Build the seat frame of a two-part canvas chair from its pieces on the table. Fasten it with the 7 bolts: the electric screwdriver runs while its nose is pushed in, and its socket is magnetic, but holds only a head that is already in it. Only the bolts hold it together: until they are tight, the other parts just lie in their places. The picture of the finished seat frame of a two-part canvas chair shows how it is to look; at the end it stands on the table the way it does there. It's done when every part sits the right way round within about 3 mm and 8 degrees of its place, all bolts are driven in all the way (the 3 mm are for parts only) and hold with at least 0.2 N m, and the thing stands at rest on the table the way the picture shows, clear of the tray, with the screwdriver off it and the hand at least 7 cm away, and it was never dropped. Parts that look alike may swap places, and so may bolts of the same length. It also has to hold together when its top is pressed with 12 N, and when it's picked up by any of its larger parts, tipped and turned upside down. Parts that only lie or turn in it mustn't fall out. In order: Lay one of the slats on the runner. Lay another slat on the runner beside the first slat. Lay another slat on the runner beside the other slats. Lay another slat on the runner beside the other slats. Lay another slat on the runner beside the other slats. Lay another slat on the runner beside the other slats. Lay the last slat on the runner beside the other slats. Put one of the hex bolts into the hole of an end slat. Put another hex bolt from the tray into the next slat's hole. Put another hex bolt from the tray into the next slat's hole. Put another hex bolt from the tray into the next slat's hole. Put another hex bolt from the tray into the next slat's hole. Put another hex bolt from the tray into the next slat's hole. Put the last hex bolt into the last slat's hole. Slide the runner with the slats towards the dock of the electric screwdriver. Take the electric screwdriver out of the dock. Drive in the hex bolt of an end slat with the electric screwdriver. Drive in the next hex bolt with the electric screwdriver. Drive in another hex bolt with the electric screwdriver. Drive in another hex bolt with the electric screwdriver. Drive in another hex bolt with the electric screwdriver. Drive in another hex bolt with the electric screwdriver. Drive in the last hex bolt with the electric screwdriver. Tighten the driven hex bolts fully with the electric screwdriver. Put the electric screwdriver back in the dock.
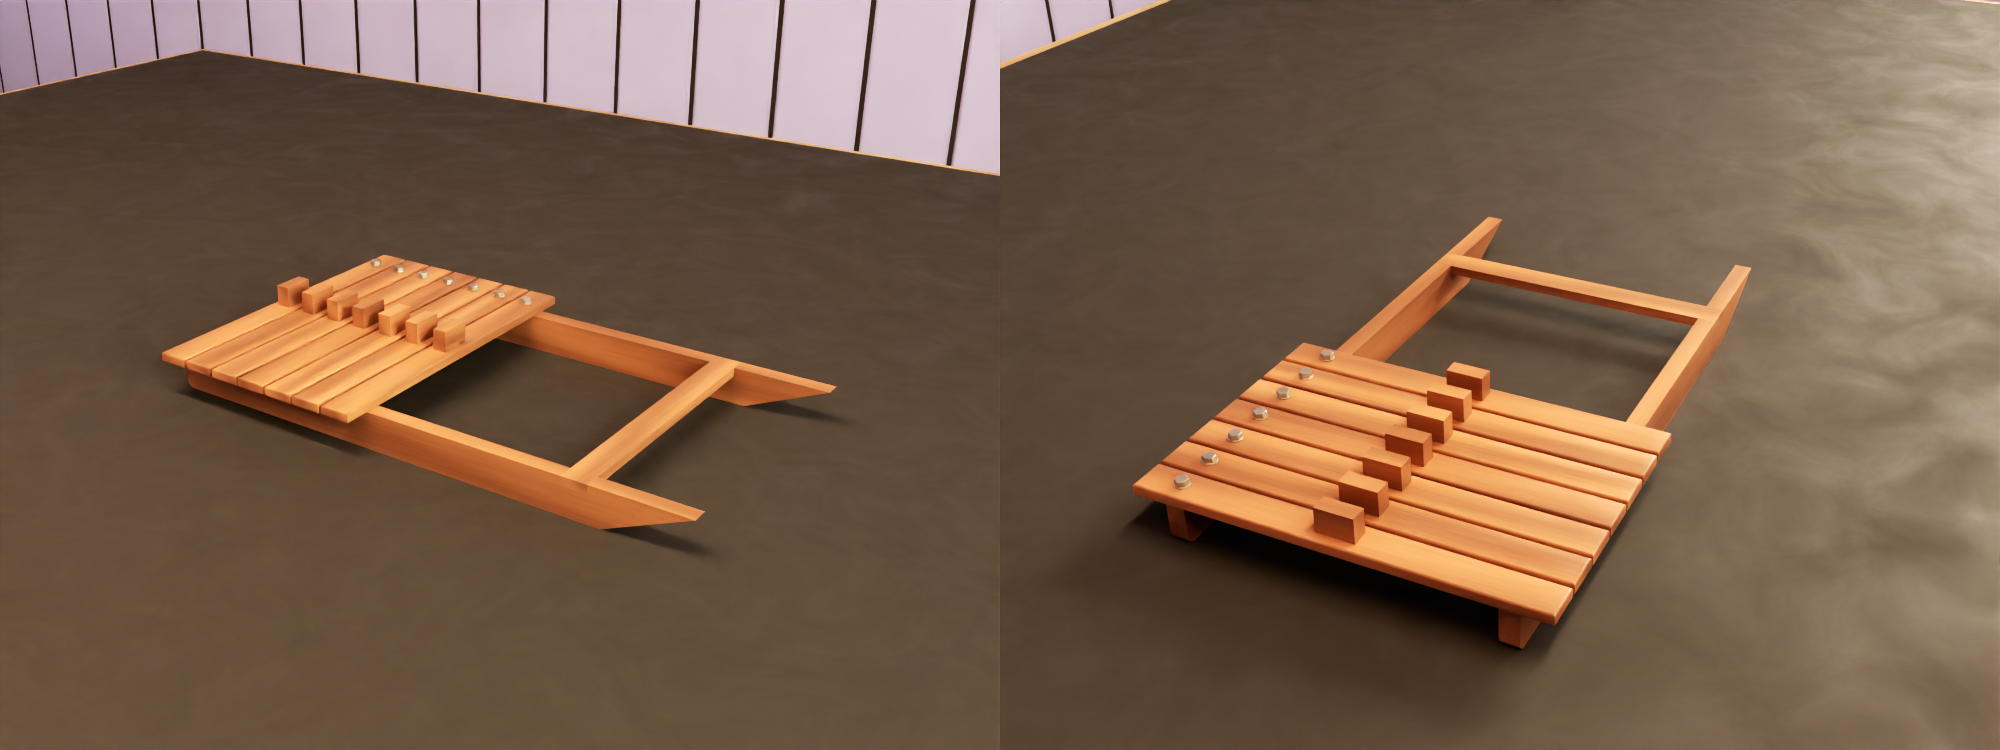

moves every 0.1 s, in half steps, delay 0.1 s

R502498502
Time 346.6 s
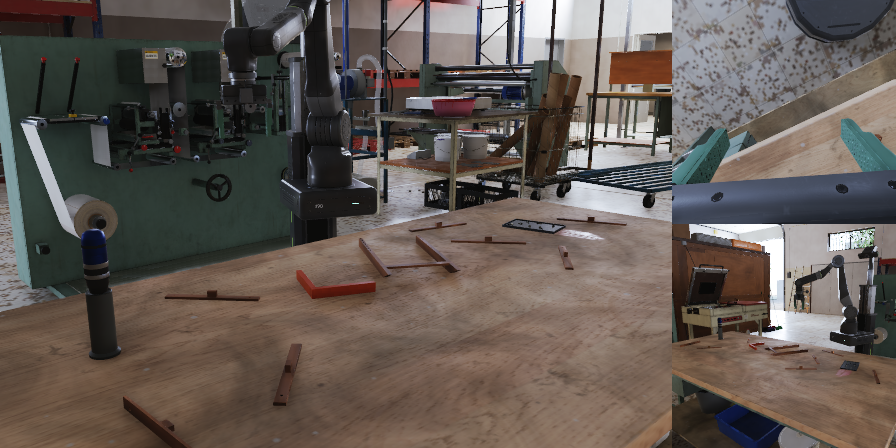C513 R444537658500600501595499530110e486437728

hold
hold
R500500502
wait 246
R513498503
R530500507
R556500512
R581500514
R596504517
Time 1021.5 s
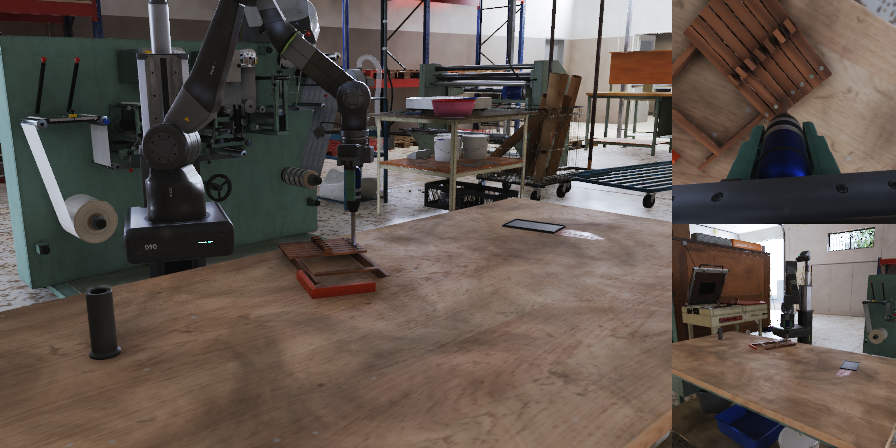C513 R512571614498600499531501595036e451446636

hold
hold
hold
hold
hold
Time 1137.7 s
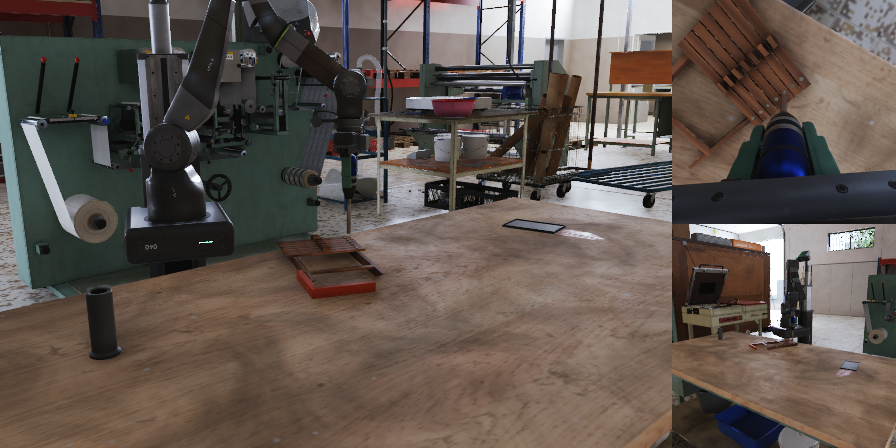C513 R510565626499600500532500595035e445442642

R494518501
R496516501
R500514500
R500514500
R500516498
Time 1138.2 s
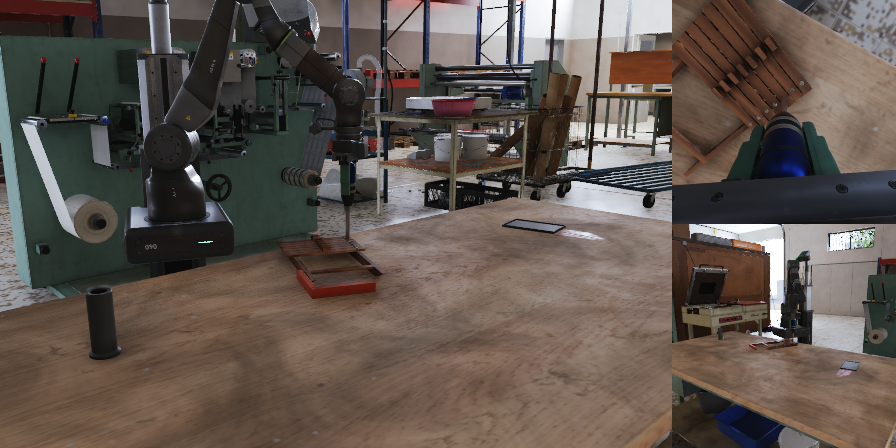C513 R509570627498600500532500595035e447444642

R498514498
hold
hold
hold
hold
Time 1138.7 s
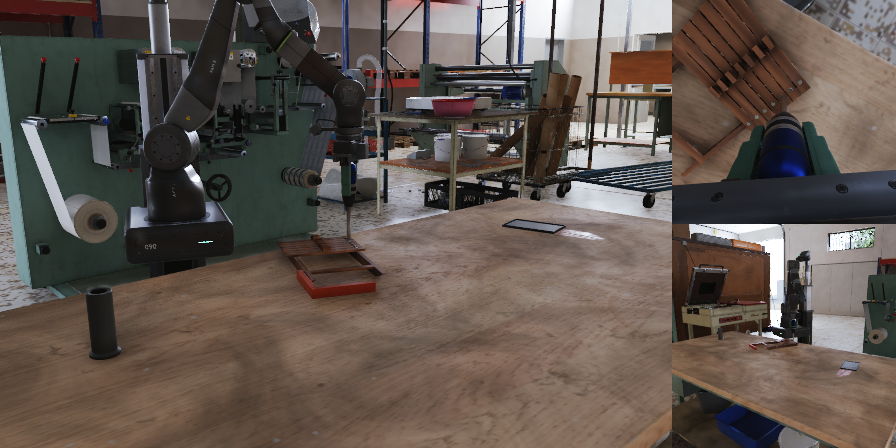C513 R510570627500600500532500595035e448444642

hold
hold
hold
R496510501
hold
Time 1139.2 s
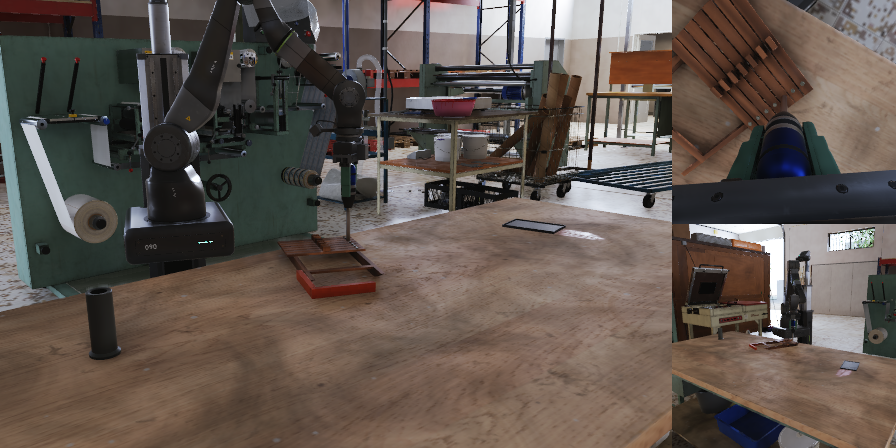C513 R509571627499600499532501595036e448444642

hold
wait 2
R494508499503500497500
R485506497504500489500
R476504495506500480500
R470502493510500473500
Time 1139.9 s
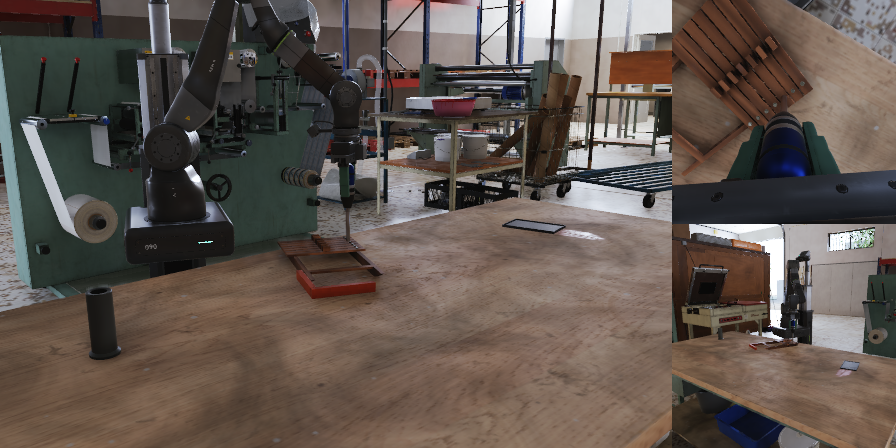C513 R508570626503600500532499595036e446443642

R467502491512500471500
R465502492512500471500
R468504493510500473500
R470504493509500475500
R478496495507500484500
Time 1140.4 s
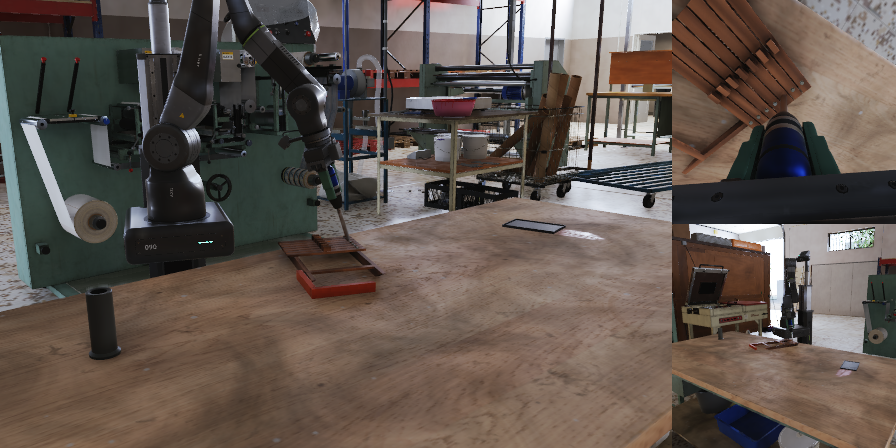C513 R500571624530595509529482594036e433438639

R491480496
R508472498497500507500
R522474497494500520500
R532480495492500528500
R537486493491500531500
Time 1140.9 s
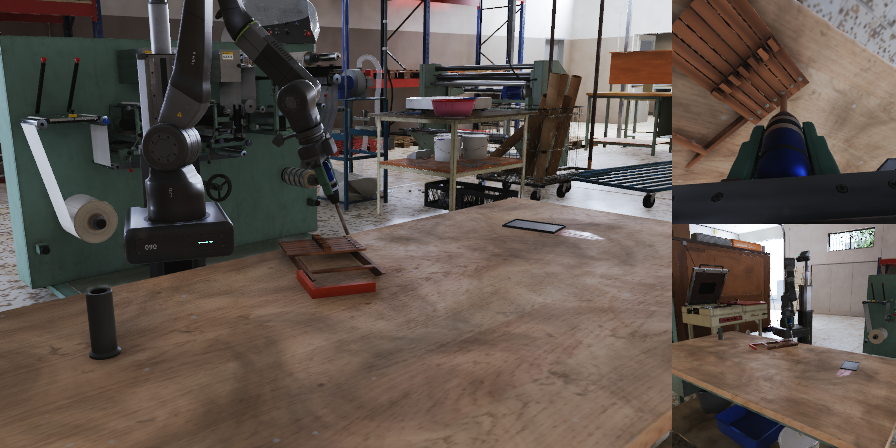C513 R500567624531595510529481594036e430437638

R536490494490500529500
R532492495492500527500
R526492496493500522500
R518494498495500515500
R510498500496500511500
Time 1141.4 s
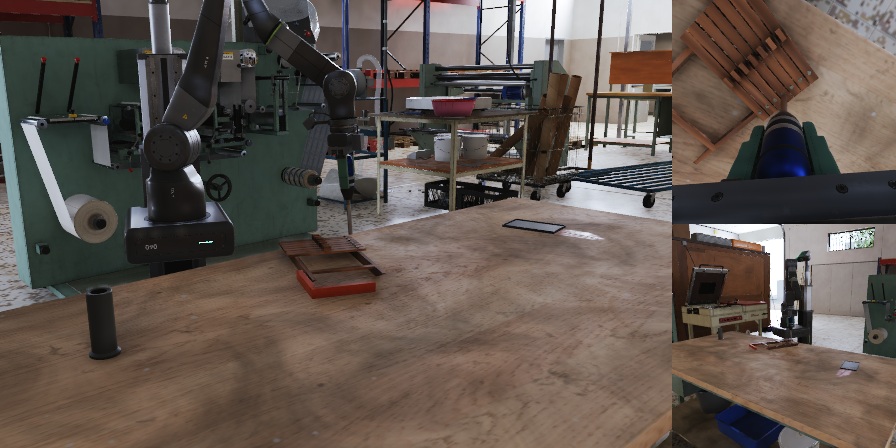C513 R509564622505600502532497595036e442441640

R506498499
R504498501500500502500
R500498500
hold
R498498500500500500500
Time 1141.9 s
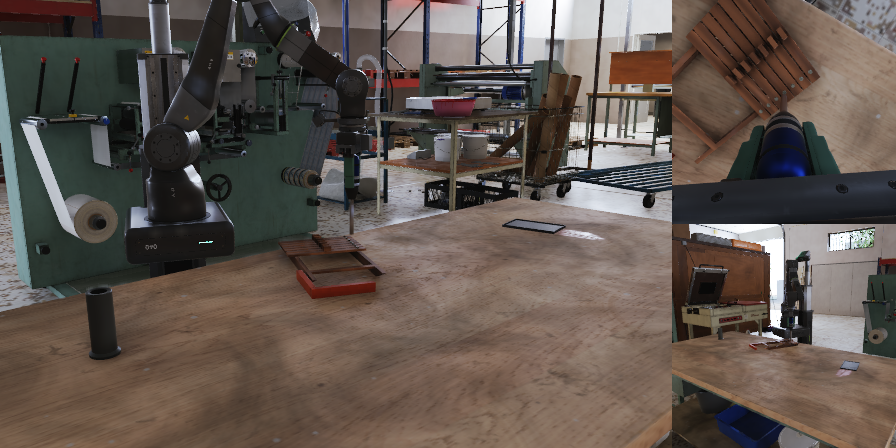C513 R511564622499600500532500595036e446443640

R498498500
hold
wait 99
R496506501
R497516503
R497520505
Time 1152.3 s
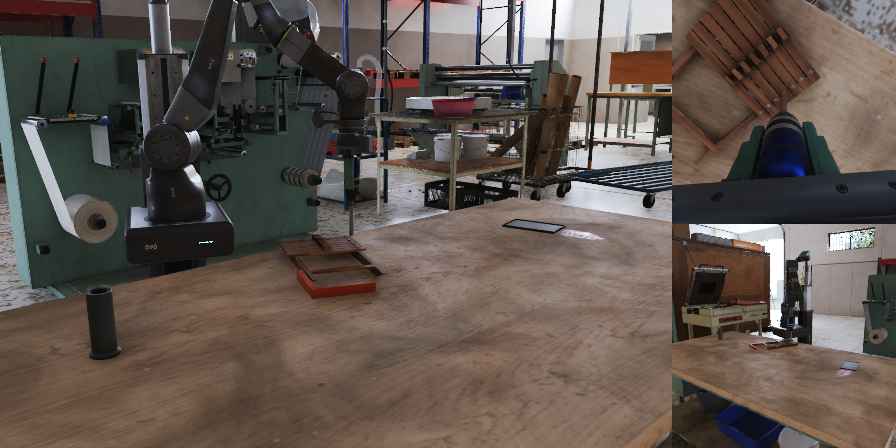C513 R511566622499600500532500595036e446443640

R498518502
R498514500
R498512498
R498514498
R498516498
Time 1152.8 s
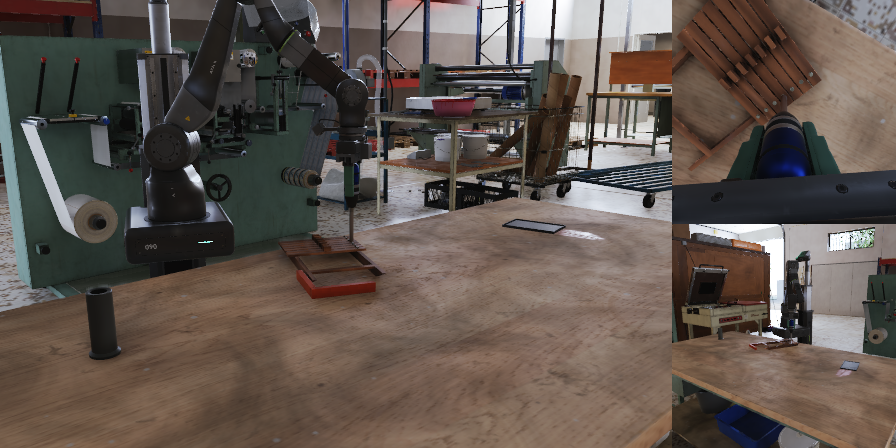C513 R511570623499600500532500595036e449445640

R496516501
hold
hold
hold
hold
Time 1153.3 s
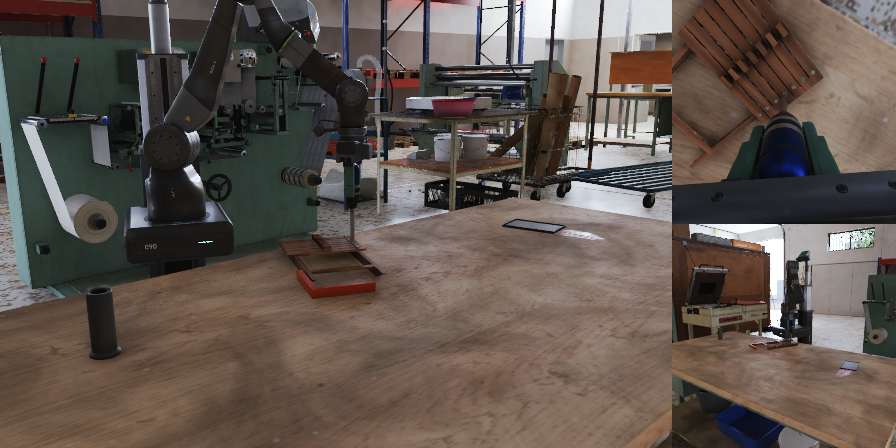C513 R511570622499600498532502595036e449445640

hold
hold
hold
hold
hold
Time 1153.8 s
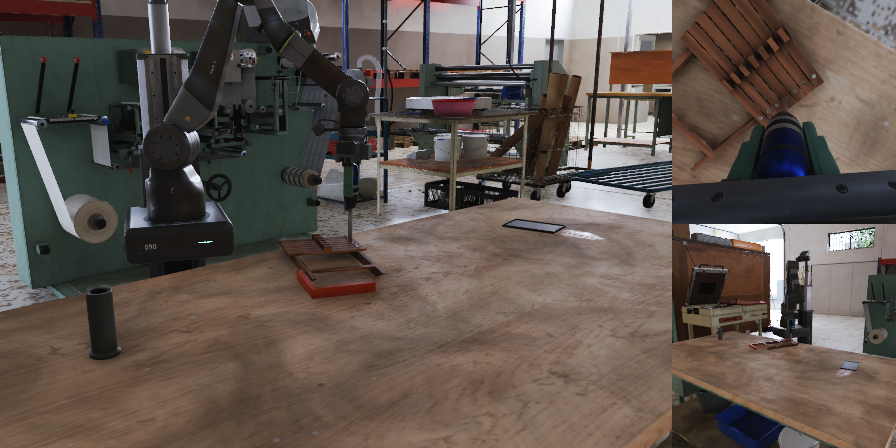C513 R511570623498600500532500595036e450445640

hold
hold
R497514503
R502512498
hold
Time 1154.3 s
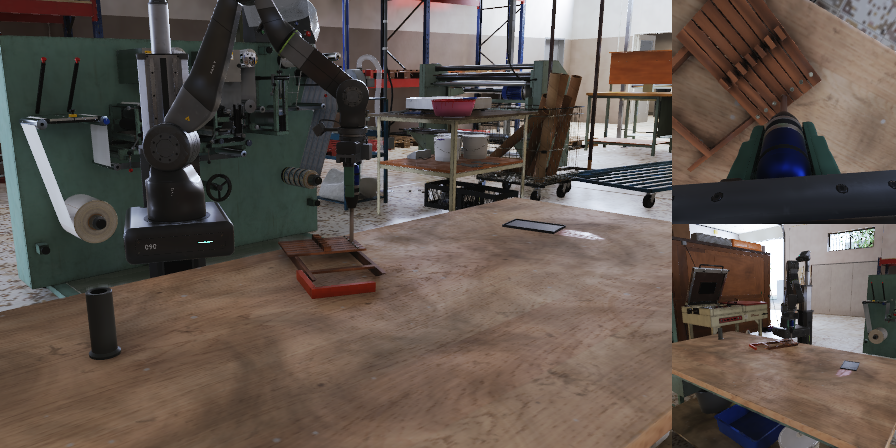C513 R512570622499600500532500595036e450445640

R497510503
hold
R500512500
R500506500
R498508502
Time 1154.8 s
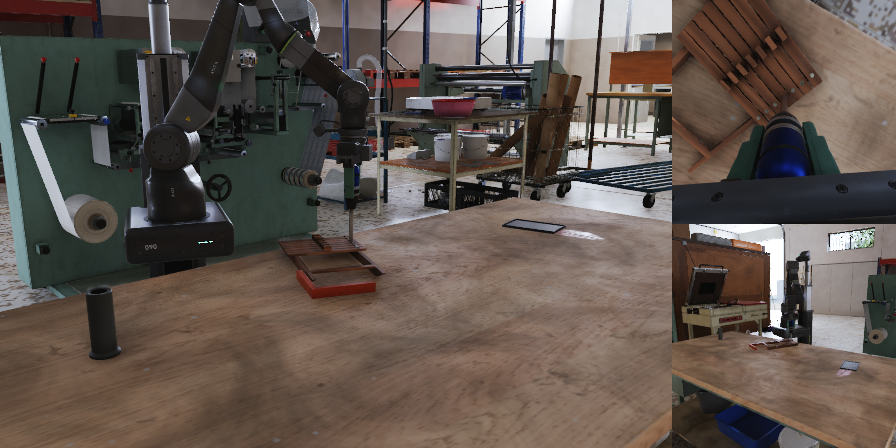C513 R511570623498600500532500595036e450445640

hold
R496510501
hold
R496510499
hold
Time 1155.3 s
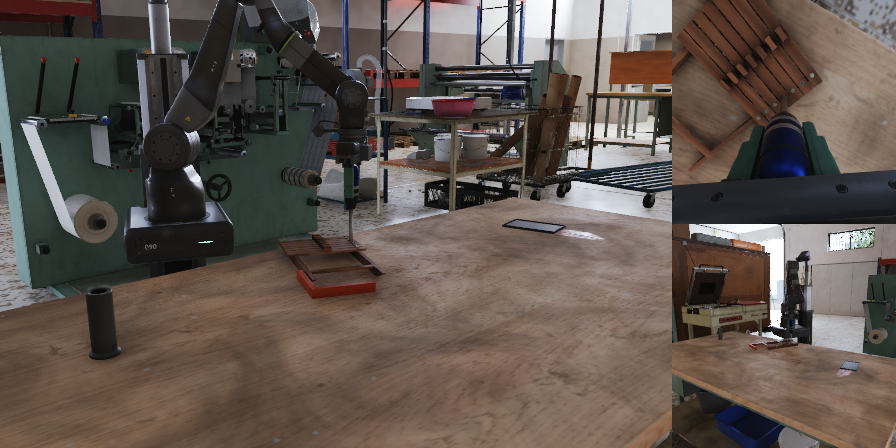C513 R511570623499600500532500595036e450445640

hold
R497512497
hold
R499510496
R500510500
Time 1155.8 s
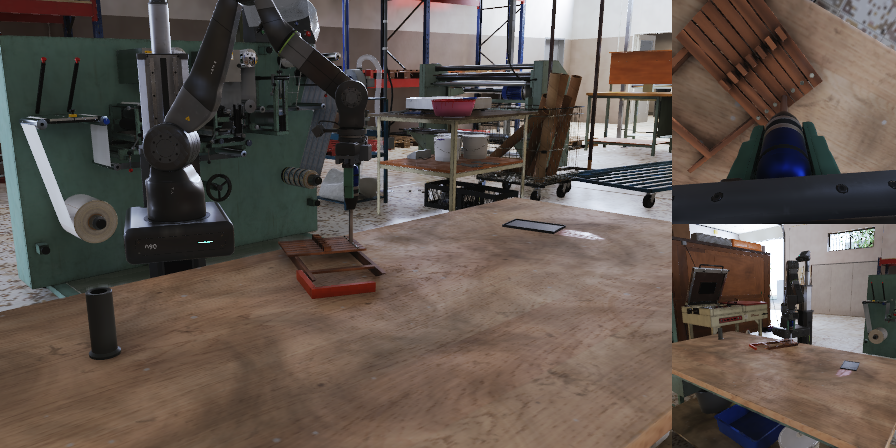C513 R511570622499600501532500595036e450445640

hold
hold
hold
hold
hold
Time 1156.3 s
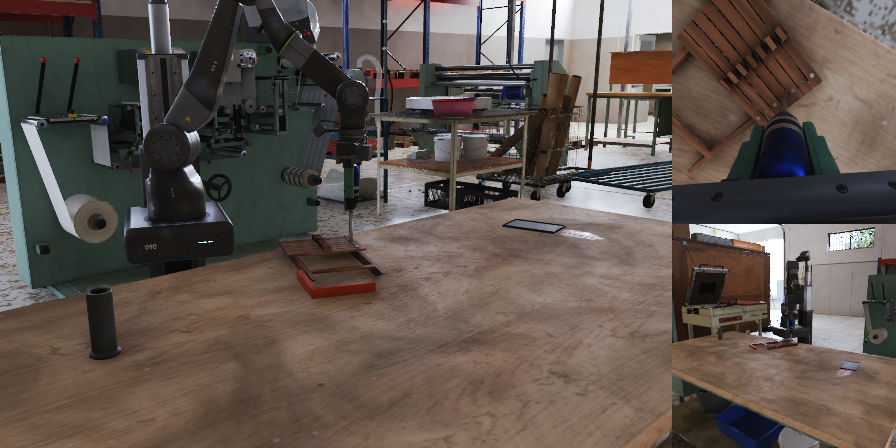C513 R511570623498600500532500595036e450445640

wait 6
R496510499500500498500
R489508498502500491500
R480506494504500483500
R472506492508500473500
R467504491509500469500
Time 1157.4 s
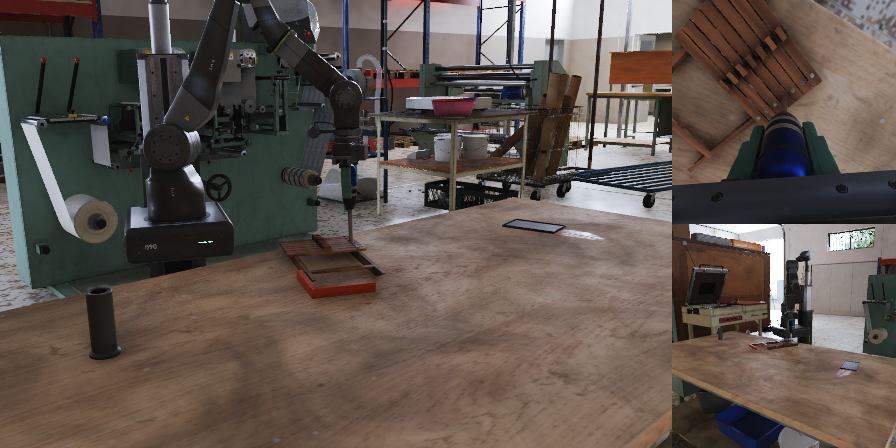C513 R509570622505600502532497595036e446443640

R465504492509500469500
R467502491510500471500
R471502490509500475500
R478500493506500480500
R488486494
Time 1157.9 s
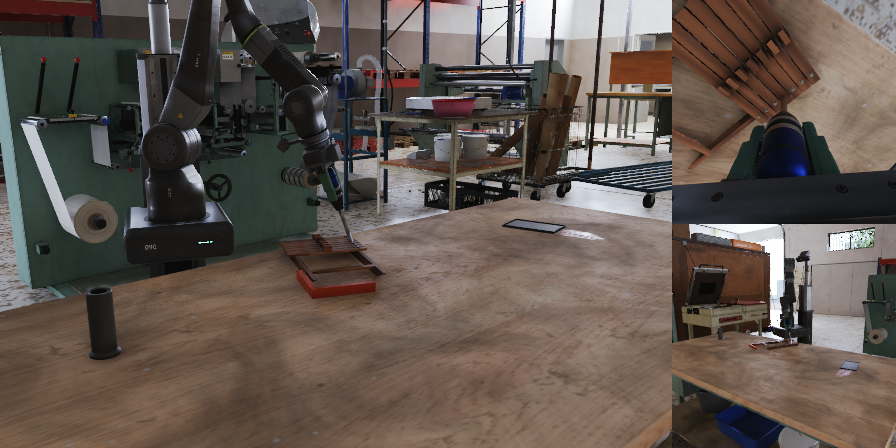C513 R501571620533594510529480594036e434439636

R501472496498500502500
R516470498495500515500
R528476498493500524500
R536484496491500531500
R537488493491500531500
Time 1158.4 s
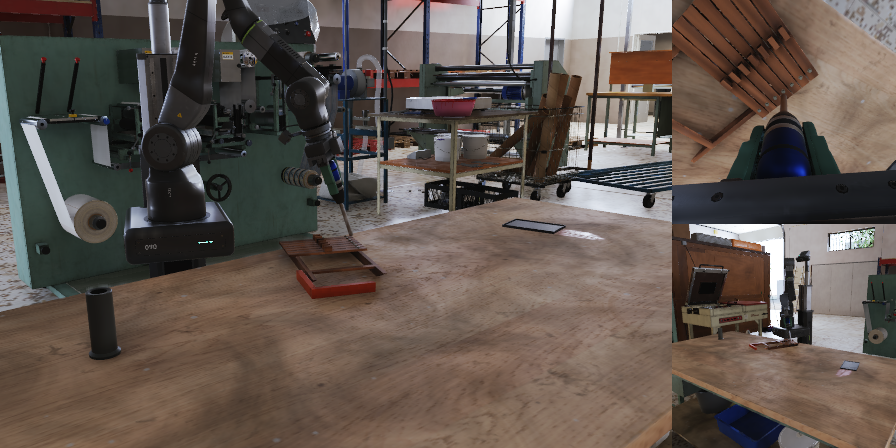C513 R503566619527596509529483594036e433438637

R536490494492502528500
R530492495493502524500
R520496497494500518500
R512498499496498511500
R506498501497500507500
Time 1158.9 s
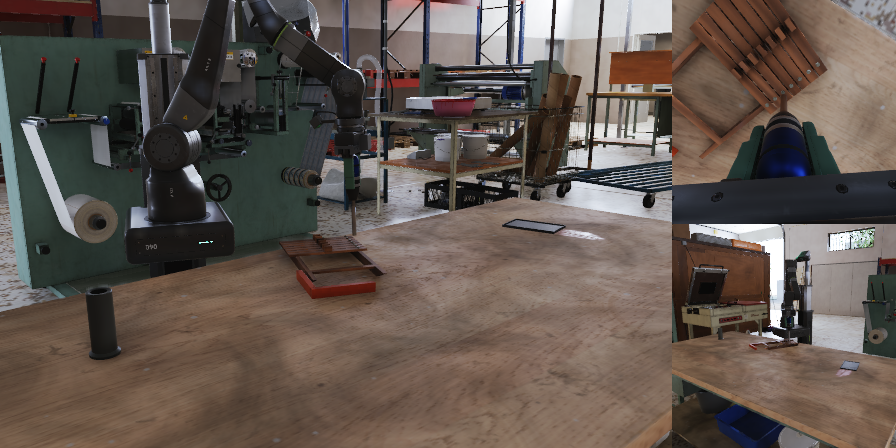C513 R512564618503600501532498595036e445443638

R504498499499500504500
hold
hold
hold
hold
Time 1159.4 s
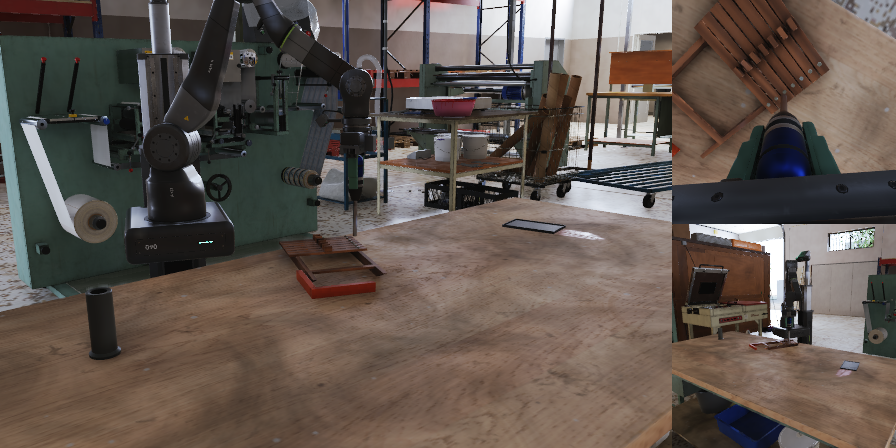C513 R513564618499600500532500595035e447444638

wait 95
R498498500
R496508501
R495518503
R497520503
R497516503
R496514501
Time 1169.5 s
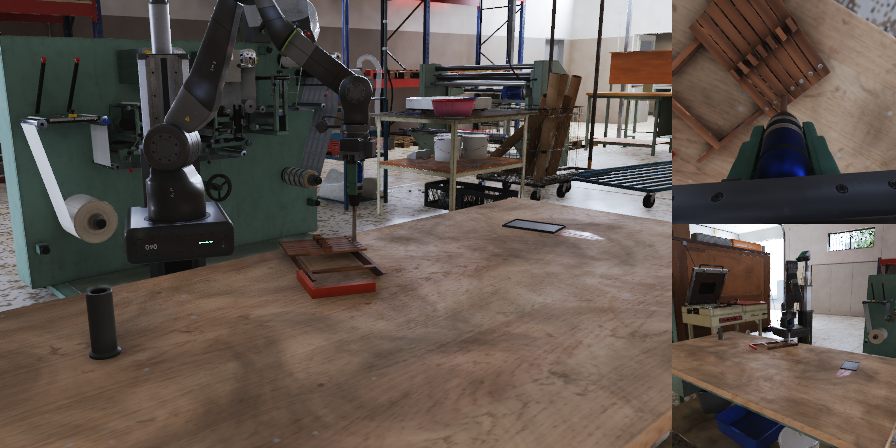C513 R513568618499600500532500595035e449445638

R498512500
R500516500
R500518500
hold
hold
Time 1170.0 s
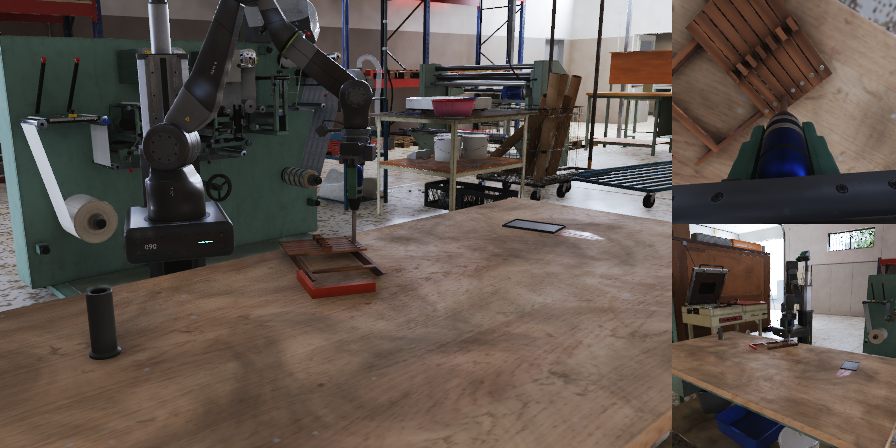C513 R513570618498600500531501595036e451446638

hold
hold
R498510500
hold
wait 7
R494510499503500495500
